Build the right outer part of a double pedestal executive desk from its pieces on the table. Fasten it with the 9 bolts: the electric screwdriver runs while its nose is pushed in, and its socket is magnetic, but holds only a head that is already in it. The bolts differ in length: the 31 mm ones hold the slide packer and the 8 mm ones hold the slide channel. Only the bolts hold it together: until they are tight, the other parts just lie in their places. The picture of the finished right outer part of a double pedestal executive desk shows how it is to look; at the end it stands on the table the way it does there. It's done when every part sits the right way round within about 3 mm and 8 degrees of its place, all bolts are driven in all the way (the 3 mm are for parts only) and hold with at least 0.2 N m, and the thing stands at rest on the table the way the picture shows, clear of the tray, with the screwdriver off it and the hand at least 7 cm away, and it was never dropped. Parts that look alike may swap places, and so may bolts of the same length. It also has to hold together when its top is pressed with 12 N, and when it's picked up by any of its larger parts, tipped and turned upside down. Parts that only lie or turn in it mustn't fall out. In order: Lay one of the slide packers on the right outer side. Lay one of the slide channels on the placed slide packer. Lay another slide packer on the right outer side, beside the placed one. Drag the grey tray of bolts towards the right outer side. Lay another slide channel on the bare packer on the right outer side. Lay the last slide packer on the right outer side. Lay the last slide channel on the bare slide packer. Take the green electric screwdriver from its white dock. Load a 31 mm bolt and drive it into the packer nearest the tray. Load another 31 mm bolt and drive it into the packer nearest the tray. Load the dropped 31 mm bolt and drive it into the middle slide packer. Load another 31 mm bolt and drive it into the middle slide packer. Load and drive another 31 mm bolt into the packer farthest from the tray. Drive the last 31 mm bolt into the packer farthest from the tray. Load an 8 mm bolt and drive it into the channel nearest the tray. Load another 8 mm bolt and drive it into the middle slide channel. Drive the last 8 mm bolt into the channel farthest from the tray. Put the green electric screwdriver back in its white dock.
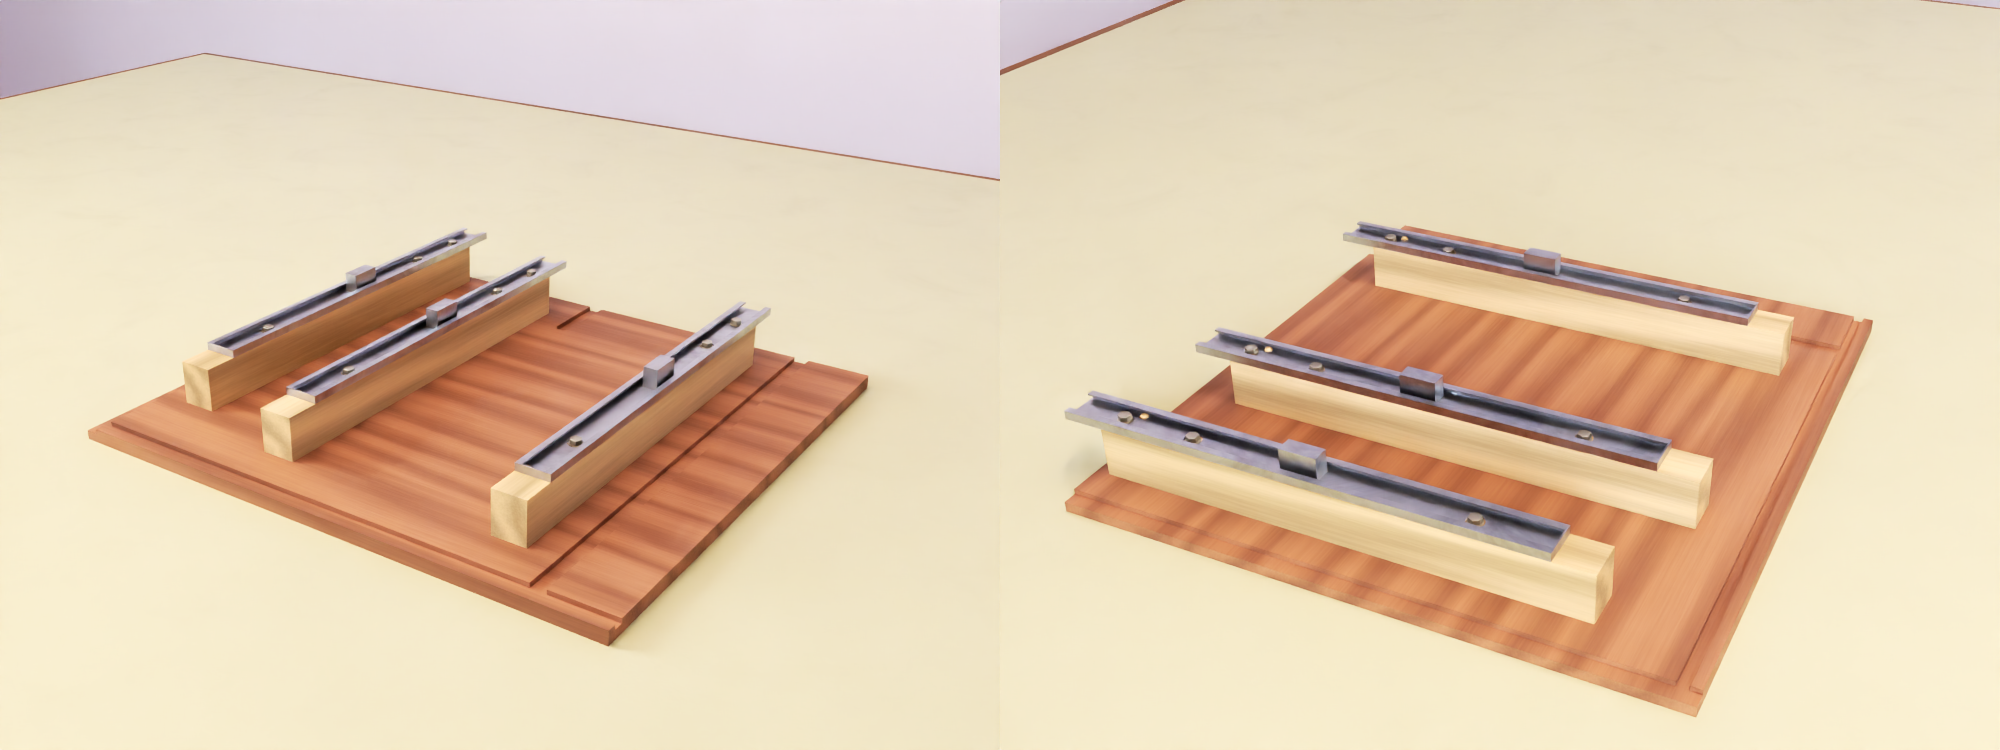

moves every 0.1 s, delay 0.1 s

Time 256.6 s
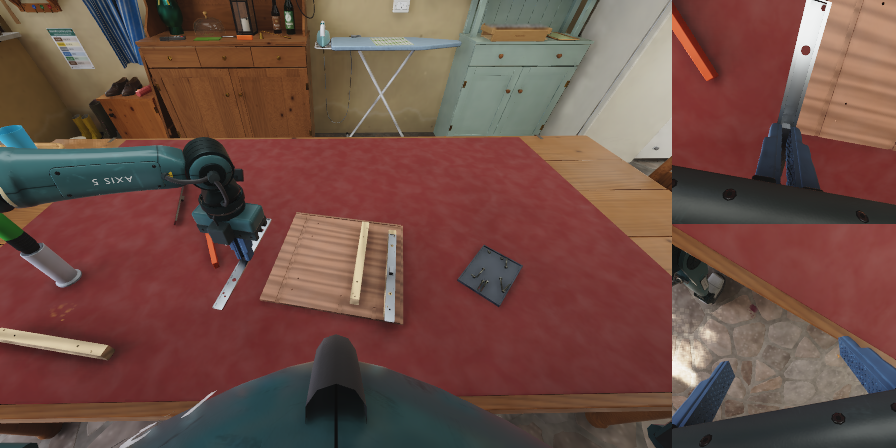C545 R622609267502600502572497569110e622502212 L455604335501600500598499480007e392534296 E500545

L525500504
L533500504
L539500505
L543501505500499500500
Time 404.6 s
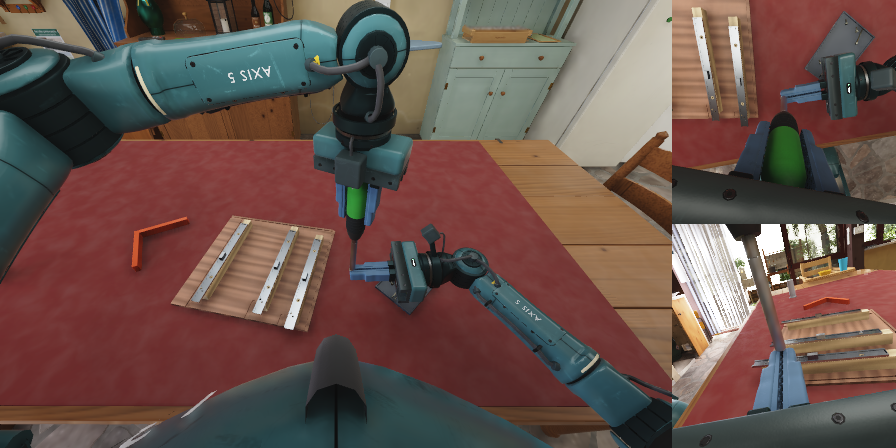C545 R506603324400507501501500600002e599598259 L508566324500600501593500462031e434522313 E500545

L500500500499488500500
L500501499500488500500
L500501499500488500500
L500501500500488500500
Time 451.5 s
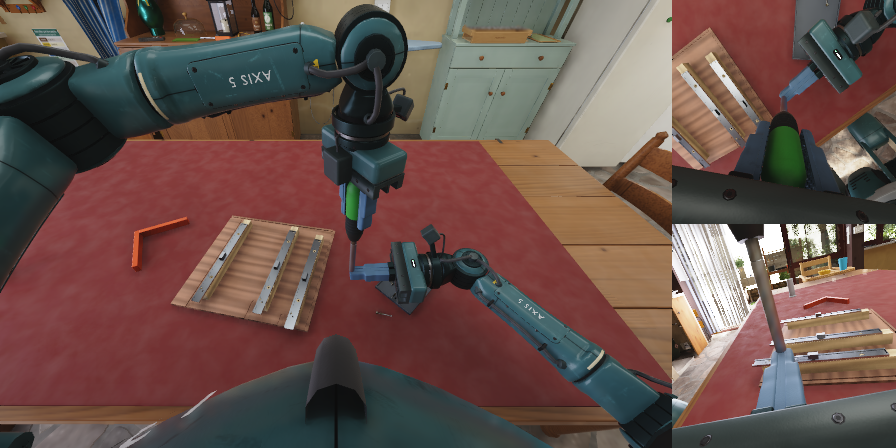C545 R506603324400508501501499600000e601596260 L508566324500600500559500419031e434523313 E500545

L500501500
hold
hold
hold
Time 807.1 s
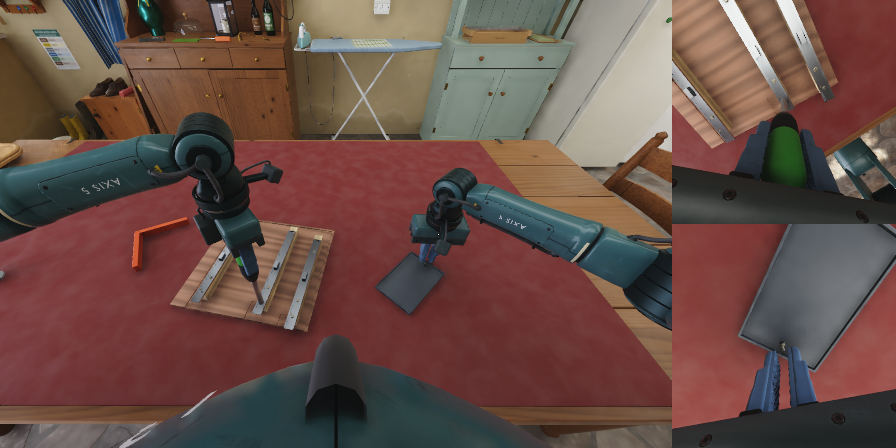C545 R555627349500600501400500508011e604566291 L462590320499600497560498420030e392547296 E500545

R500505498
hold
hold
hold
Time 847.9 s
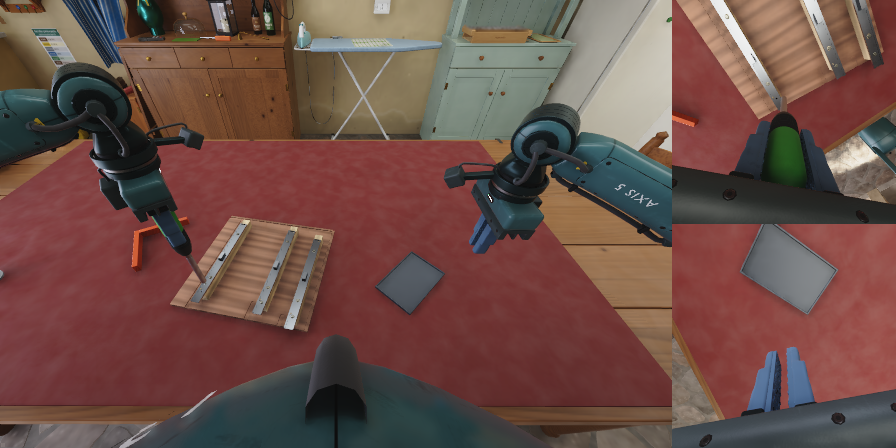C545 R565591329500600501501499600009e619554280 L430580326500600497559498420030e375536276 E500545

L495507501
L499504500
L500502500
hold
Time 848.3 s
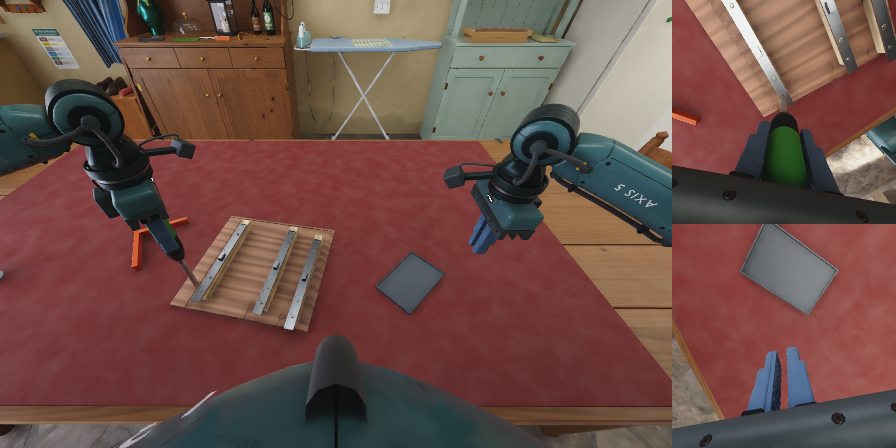C545 R565591329500600501501499600009e619554280 L428583326500600497559498420030e375537275 E500545

hold
hold
hold
hold
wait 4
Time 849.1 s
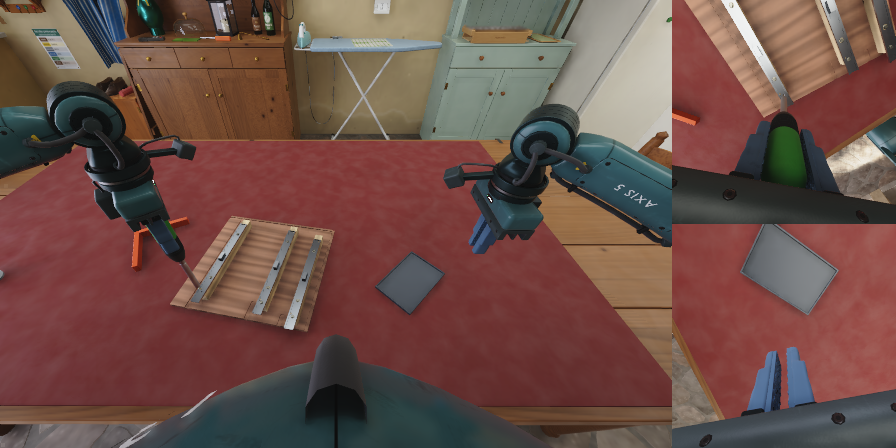C545 R565591329500600501501499600009e619554280 L428583326500600497559498420030e375537275 E500545

hold
hold
hold
hold
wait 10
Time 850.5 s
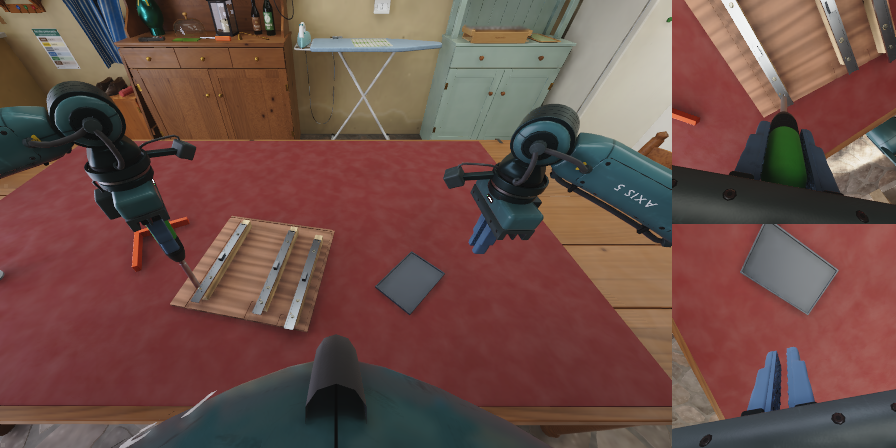C545 R565591329500600501501499600009e619554280 L428583326500600497559498420030e375537275 E500545

hold
hold
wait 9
L500500500
L500503500e500497499
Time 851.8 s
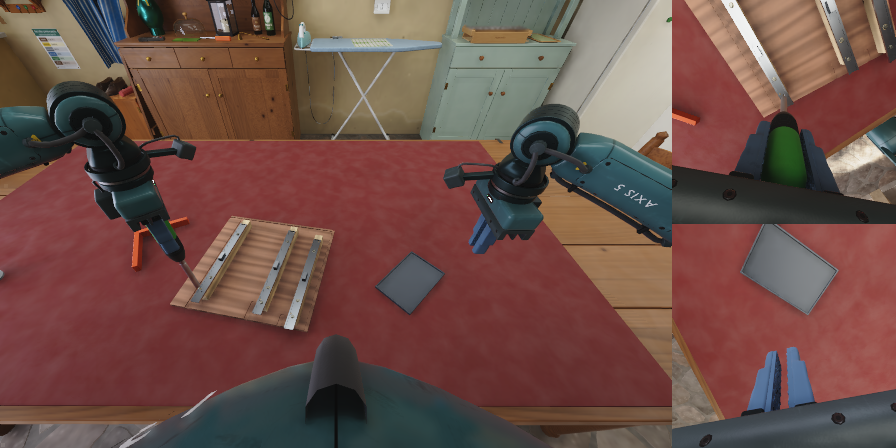C545 R565591329500600501501499600009e619554280 L428583326500600497559498420030e375537275 E500545

L500505500
L501505500
L501504500
hold
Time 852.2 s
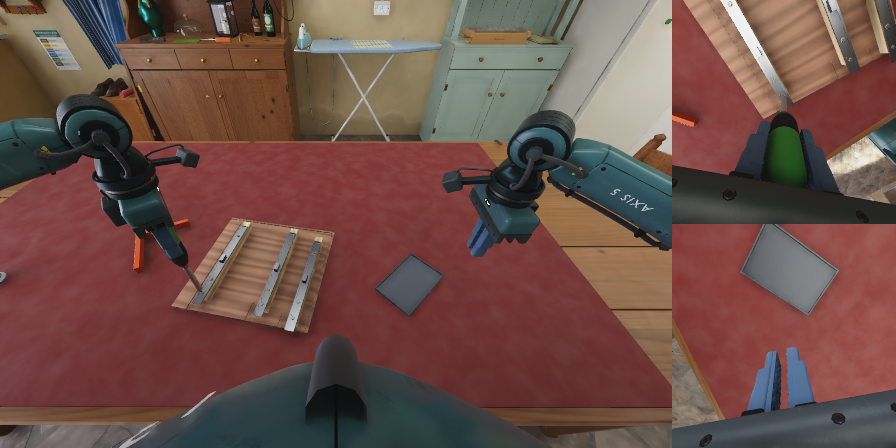C545 R565593329500600501501499600009e619555279 L428587326500600497559498420030e375539275 E500545

hold
hold
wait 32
L500500500
L499501500
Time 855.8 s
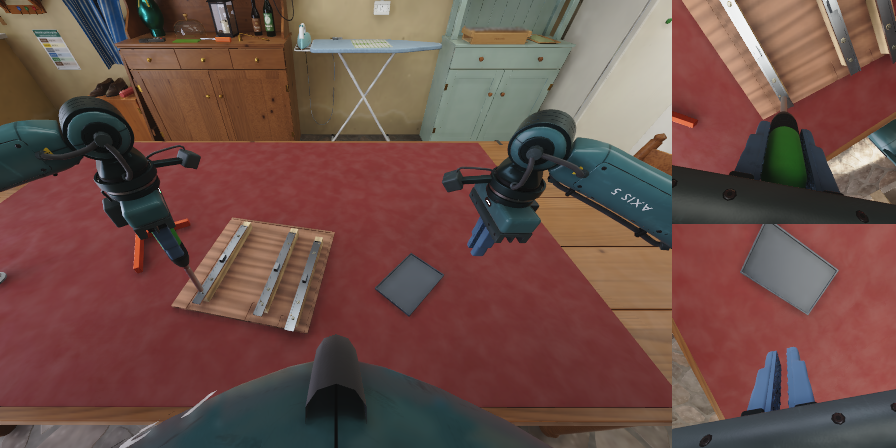C545 R565593329500600501501499600009e619555279 L428587326500600497559498420030e375539275 E500545

L499502500
L500502500
L500501500
L500501500
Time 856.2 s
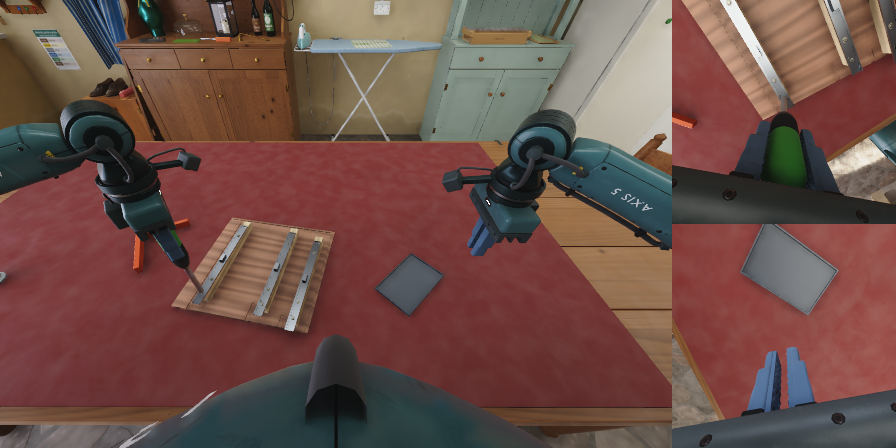C545 R565593329500600501501499600009e619555279 L428588326500600497559498420030e375539275 E500545

L500501500
hold
hold
hold
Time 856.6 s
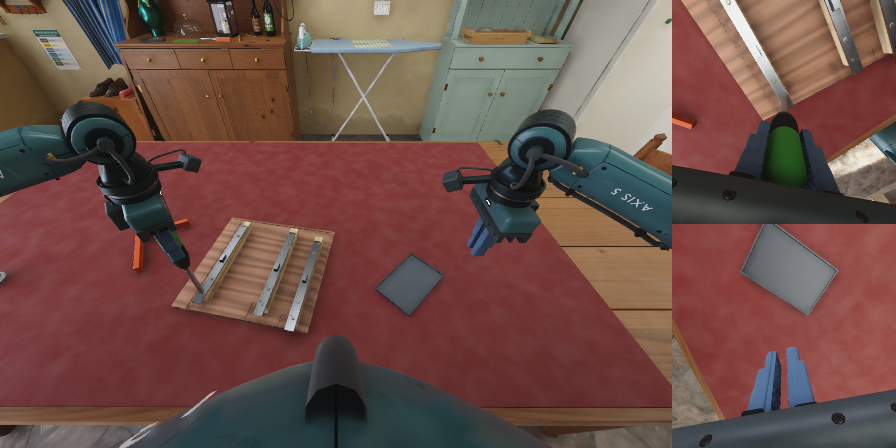C545 R565593329500600501501499600009e619555279 L428589326500600497559498420030e375539275 E500545

hold
L500501500
L500503500
L500505500
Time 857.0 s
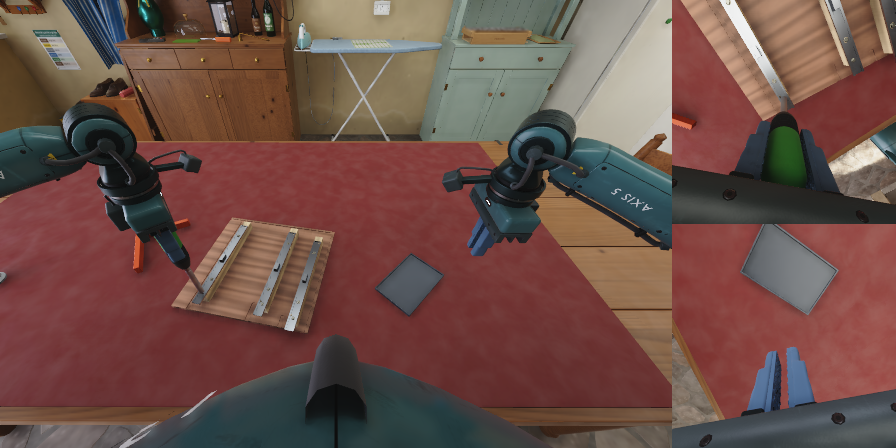C545 R565593329500600501501499600009e619555279 L428589326500600497559497420030e375539275 E500545

L500506500
L500506500
L500505500
L500505500
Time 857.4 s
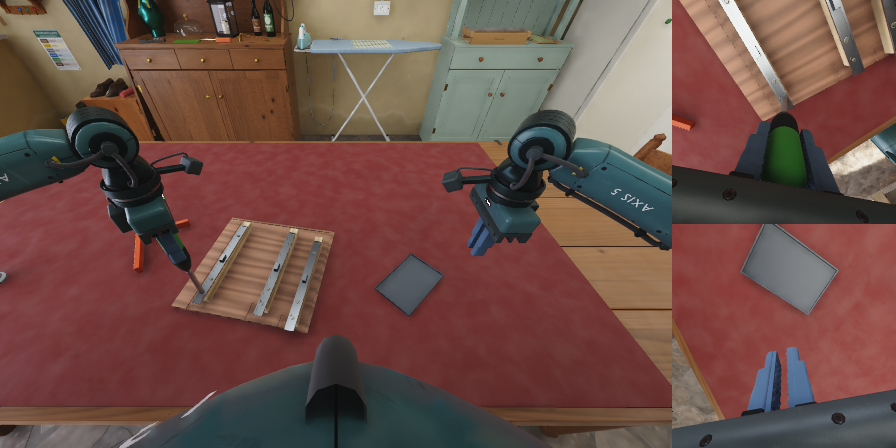C545 R565593329500600501501499600009e619555280 L428590327500600497559498420030e375540275 E500545

hold
L500505500
L500506500
hold
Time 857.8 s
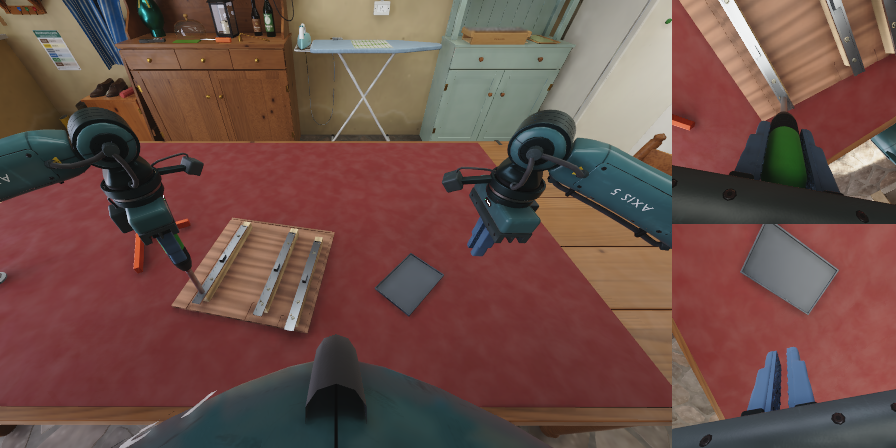C545 R565593329500600501501499600009e619555280 L428591327500600497559498420030e375540275 E500545

hold
hold
hold
Le501523499
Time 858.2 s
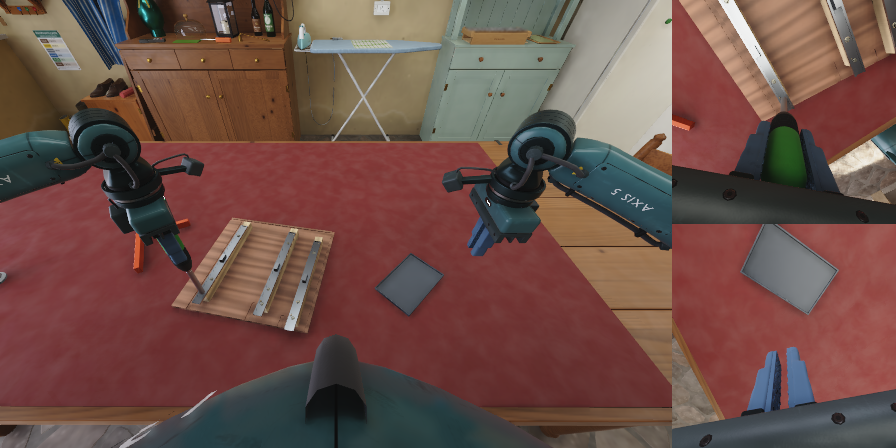C545 R565593329500600501501499600009e619555280 L428591327500600497559498420030e375540275 E500545

hold
L499506500
hold
hold
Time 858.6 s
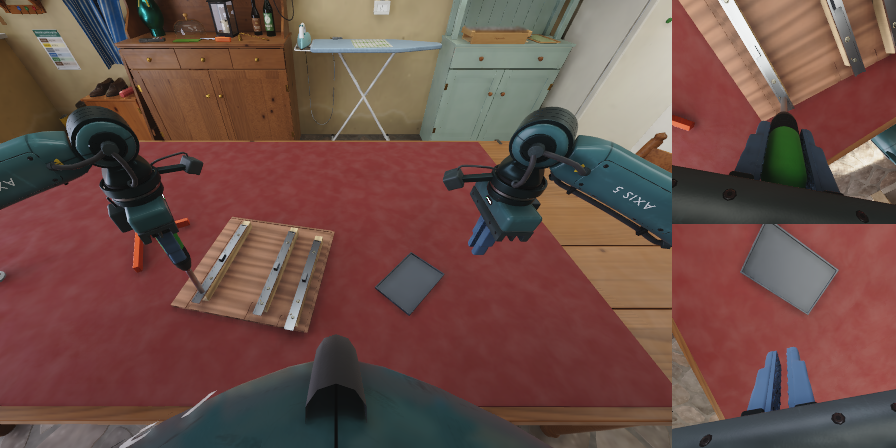C545 R565592329500600501501499600009e619555280 L428590327500600497559498420030e375545275 E500545

hold
hold
L500505500
L500506500
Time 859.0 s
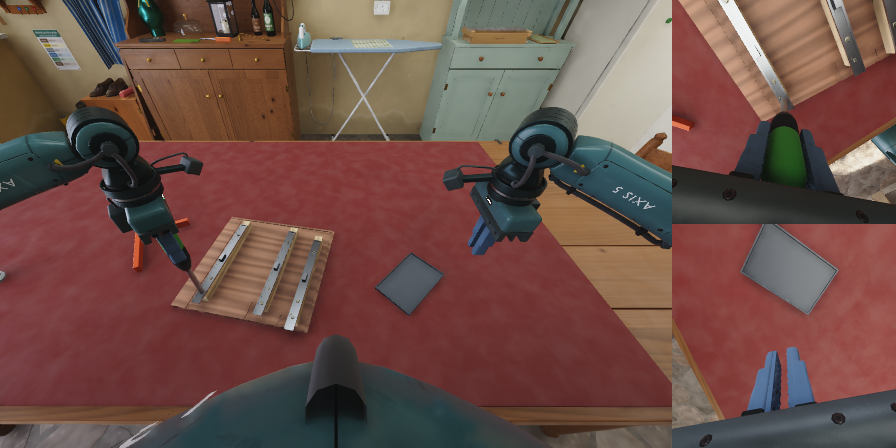C545 R565592329500600501501499600009e619555280 L428590326500600497559498420030e375545275 E500545

hold
hold
hold
hold
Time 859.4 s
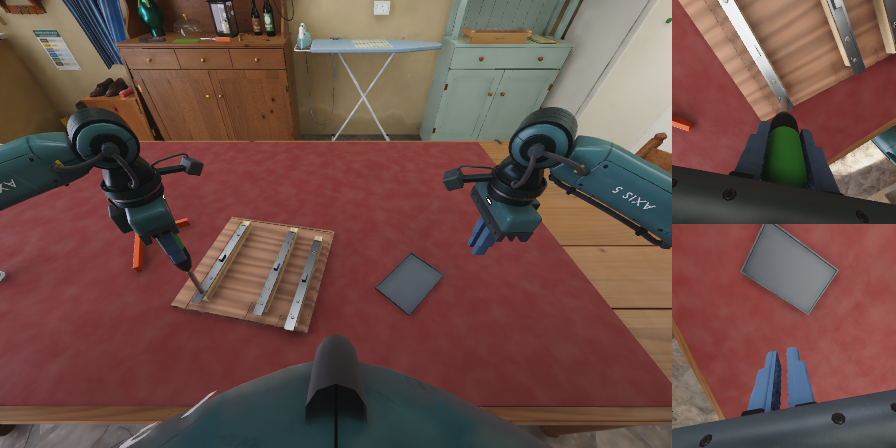C545 R565592329500600501501499600009e619555280 L428591326500600497559498420030e375545275 E500545

hold
L500506500
hold
hold
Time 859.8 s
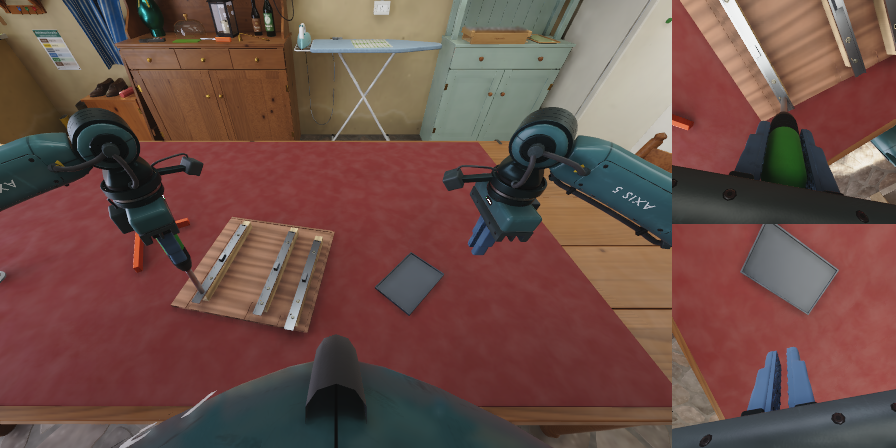C545 R565592329500600501501499600009e619555280 L428591327500600497560498420030e375545275 E500545

hold
hold
hold
hold
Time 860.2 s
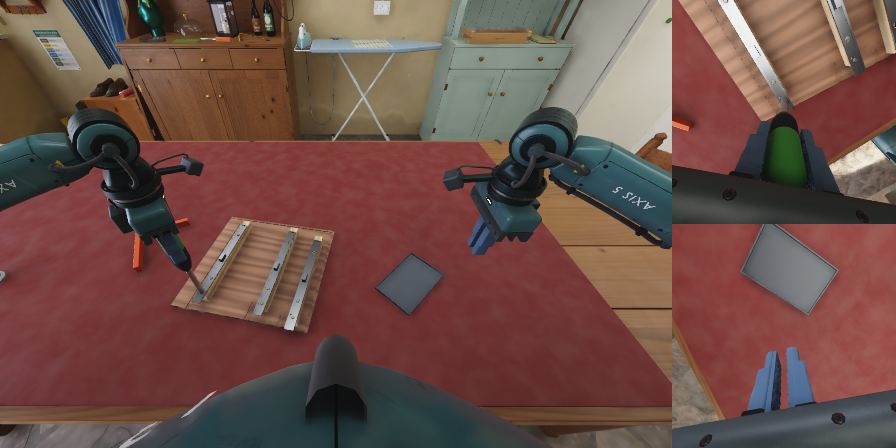C545 R565592329500600501501499600009e619555280 L428591326500600497559498420030e375545275 E500545

hold
hold
L500505500
L500502500
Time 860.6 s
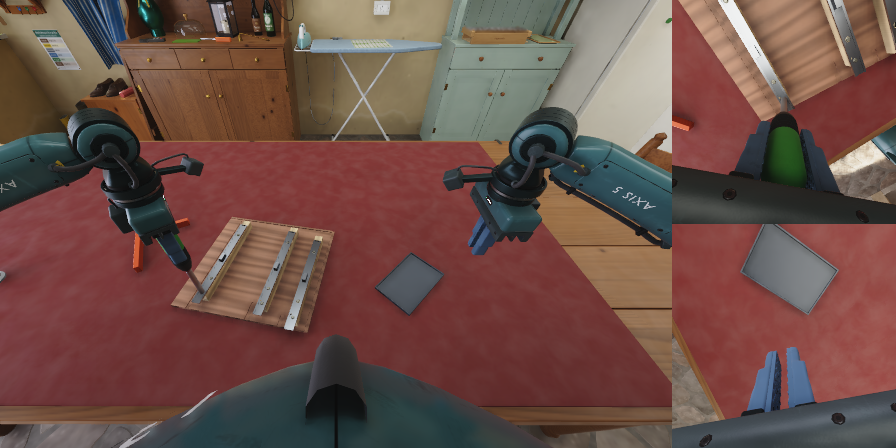C545 R565592329500600501501499600009e619555280 L428591326500600497559498420030e375545275 E500545

L500499500
L500498500
L500497500
L500495500
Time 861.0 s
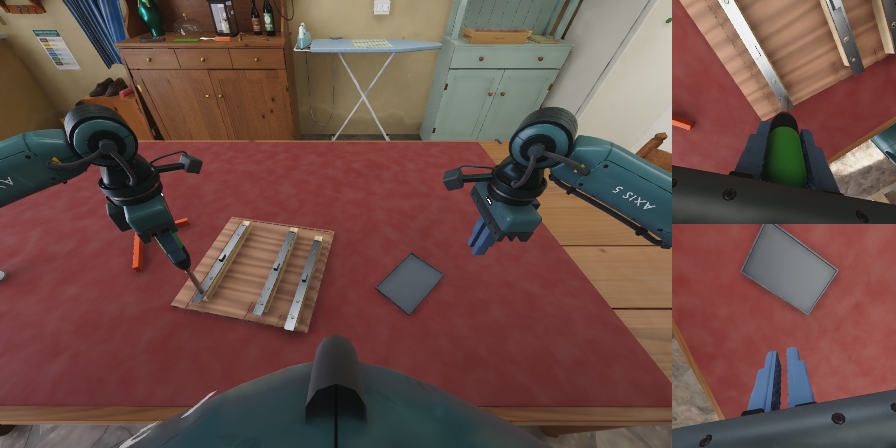C545 R565592329500600501501499600009e619555280 L428589326500600497559498420030e375544275 E500545

L500493500
hold
L500498500
hold
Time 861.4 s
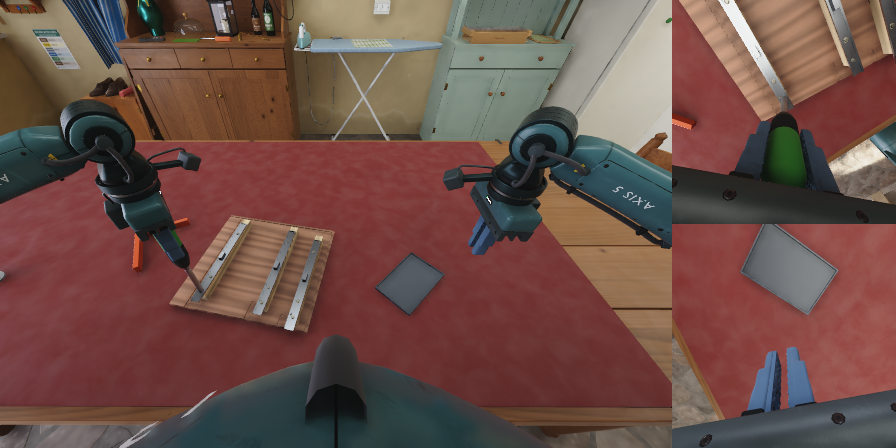C545 R565592329500600501501499600009e619555280 L428588326500600497559498420030e375544275 E500545

L500498500
hold
hold
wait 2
Le502510500
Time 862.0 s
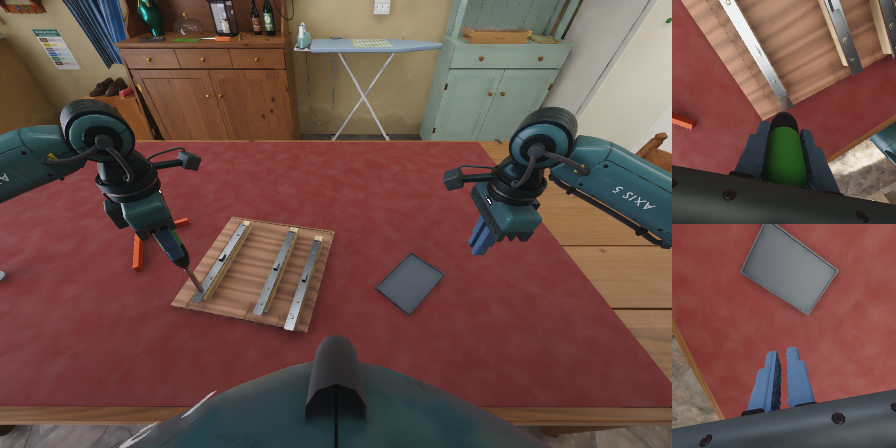C545 R565592329500600501501499600009e619555280 L428588326500600497559498420030e375544275 E500545

hold
hold
hold
hold
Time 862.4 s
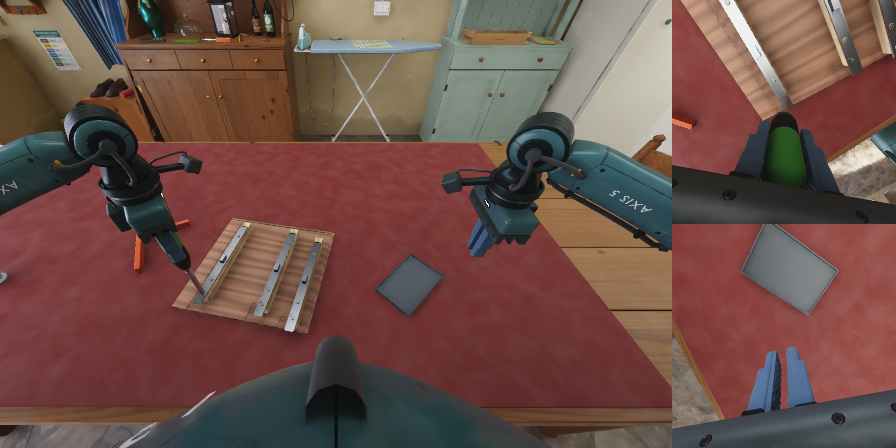C545 R565593329500600501501499600009e619555279 L428590326500600497559498420030e376548275 E500545

hold
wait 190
L500497500
L500494500
L499488501500499500500
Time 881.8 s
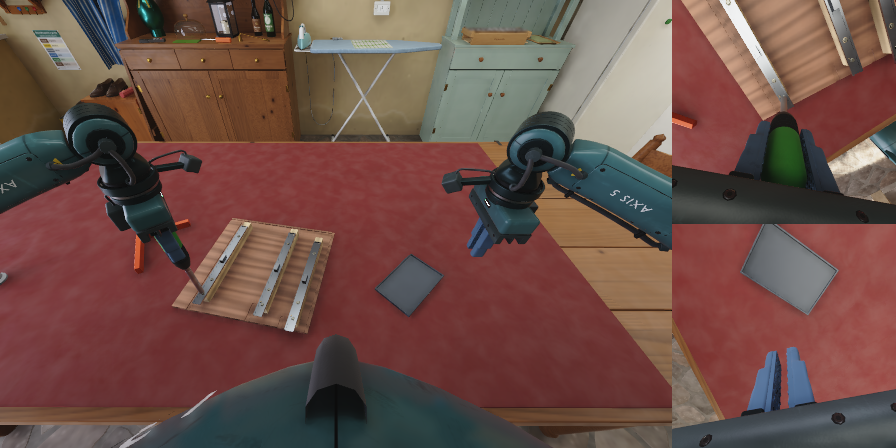C545 R565593329500600501501499600009e619555279 L428588326500600497559498420030e376548275 E500545

L498481501500497500500
L496472502501495500500
L493466504501493500500
L488464507500491500500e499481502
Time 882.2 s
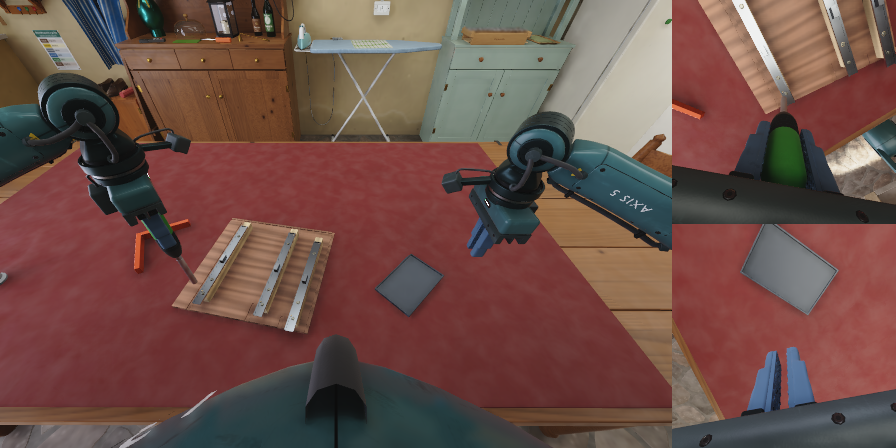C545 R565593329500600501501499600009e619555279 L426577328500600498565498424030e376544276 E500545

L483466510500489500500e498476499
Re499501501 L477471512501489500500
L472480515502489500500e498489496
Re500503501 L471488515501490500500
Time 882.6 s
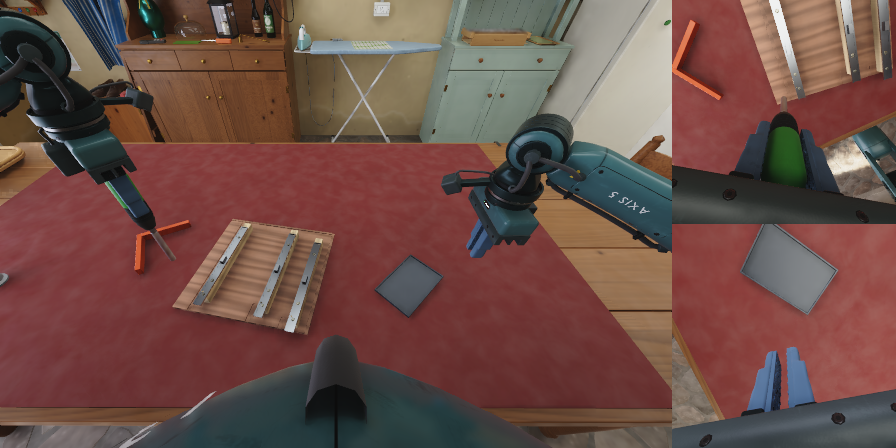C545 R565594329500600501501499600009e619556279 L416566333501600499577499436030e375538276 E500545

L473493514501492500500e498493497
Re499504501 L479499510500494501500
L487499507501496501500e499496499
L494501503500498500500
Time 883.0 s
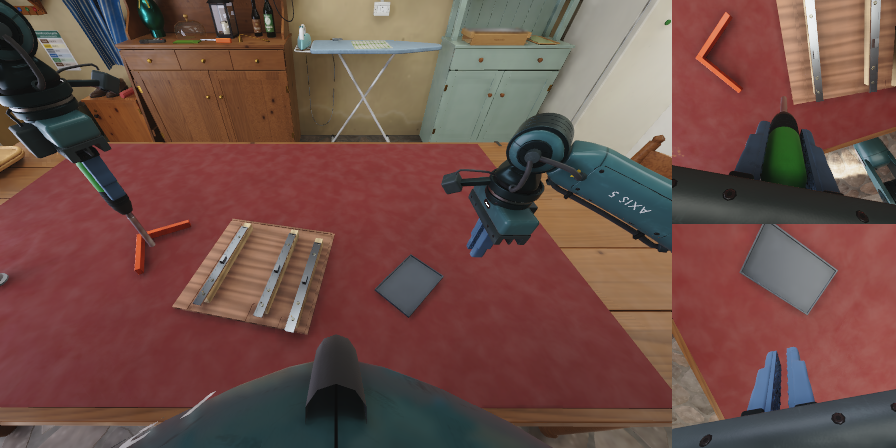C545 R565594329500600501501499600009e619556279 L407564338500600500583500444030e375537275 E500545

L497499501
hold
hold
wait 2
B500502500
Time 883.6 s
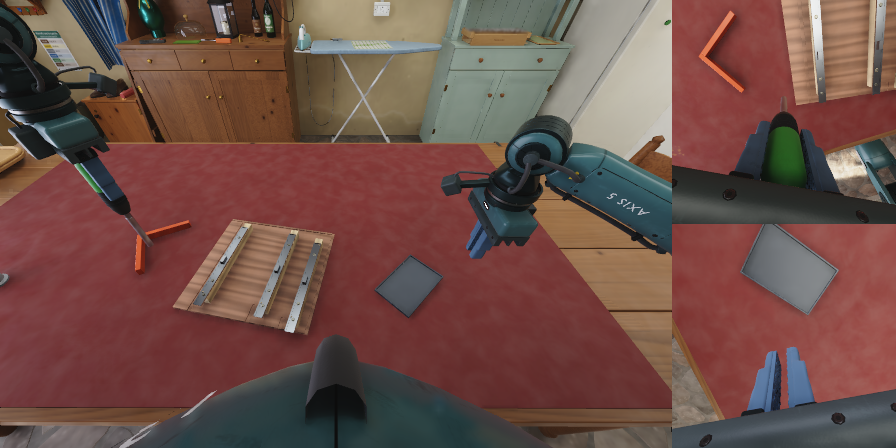C545 R565594329500600501501499600009e619556279 L406565338501600500583499445030e375537275 E500545

B500506500
B500509500
B500512500
B500514500
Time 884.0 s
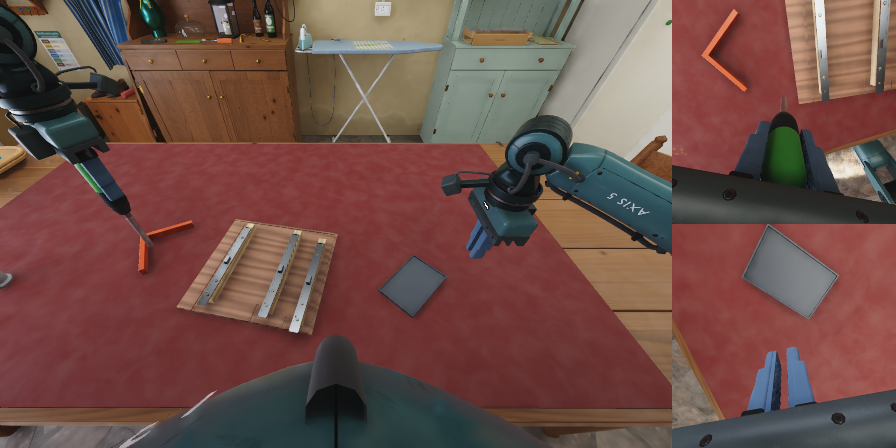C545 R565594329500600501501499600009e619556279 L406565338501600500583499445030e375537275 E500545

B500517500
L500499500 B500519500
B500522500
B500525500
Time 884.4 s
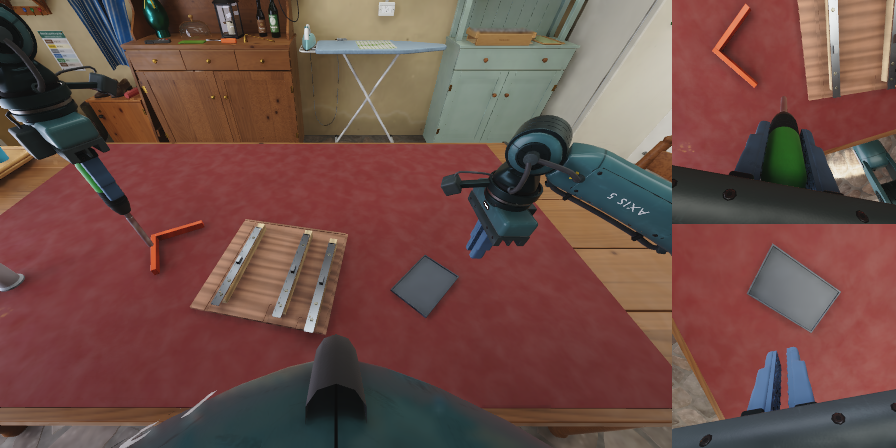C545 R565594329500600501501499600009e619556279 L406565338501600500583499445030e375537275 E500545

B500527500
B500529500
B500530500
B500532500
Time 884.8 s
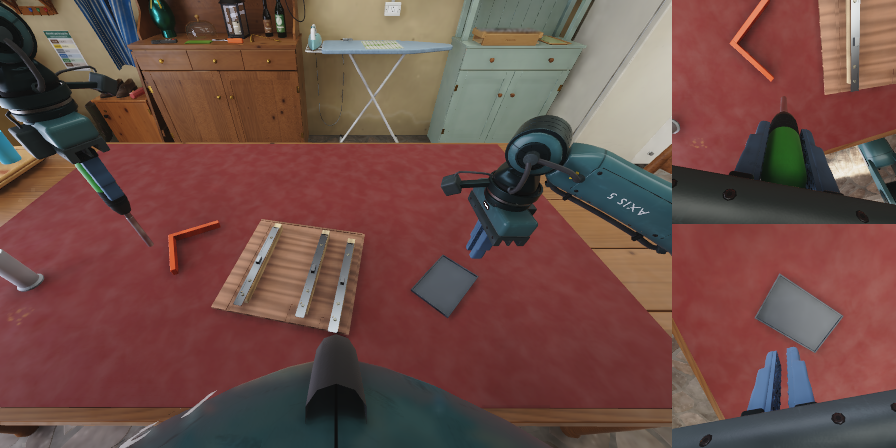C545 R565594329500600501501499600009e619556279 L406565338501600500583499445030e375537275 E500545

B500534500
B500536500
B500536500
B501537500
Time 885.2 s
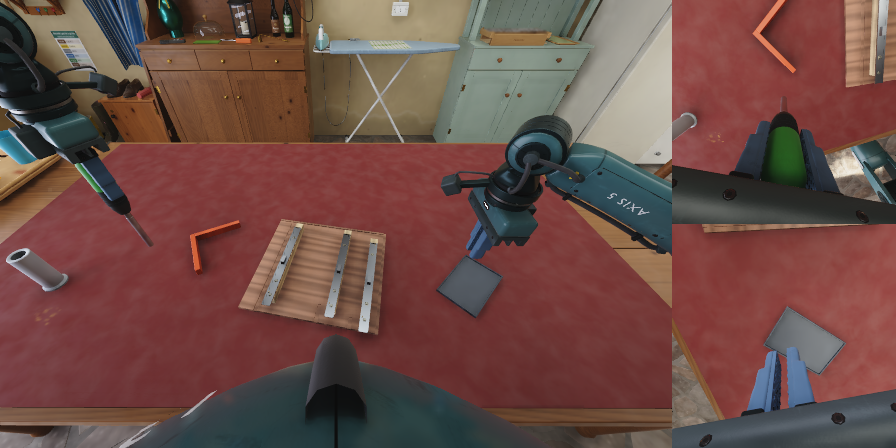C545 R565594329500600501501499600009e619556279 L406565338501600500583499445030e375537275 E500545

B501538500
B500539500
B500539500
B500538500
